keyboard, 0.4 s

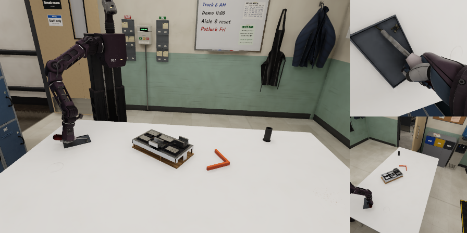R -624 651 1076, -63 70 33, 43 67 -60, 0, tips 30 53 86, 17 29 60, 5 28 60, -7 25 56, -18 24 54. Base. Camera 671, 1 41 91, 100 -2 0

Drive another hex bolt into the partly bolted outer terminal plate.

> a2 r2 w1 i3 e2 j2
